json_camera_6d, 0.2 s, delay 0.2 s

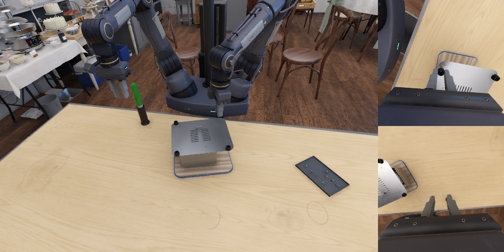R -256 -120 737, 9 74 66, -96 -11 25, 30. L 122 -58 793, 6 74 67, 18 65 -74, 16. Camera 657, -8 -75 -66
{"right": {"position": [-0.256, -0.120, 0.737], "rotation": [-0.262, 0.658, -0.706, -0.961, -0.113, 0.252], "gripper": 0.030}, "left": {"position": [0.122, -0.058, 0.793], "rotation": [0.982, -0.164, 0.091, 0.177, 0.653, -0.736], "gripper": 0.016}}

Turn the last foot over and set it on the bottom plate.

{"right": {"position": [-0.255, -0.121, 0.737], "rotation": [-0.262, 0.658, -0.706, -0.961, -0.113, 0.252], "gripper": 0.030}, "left": {"position": [0.124, -0.054, 0.798], "rotation": [0.985, -0.160, 0.058, 0.149, 0.653, -0.743], "gripper": 0.011}}
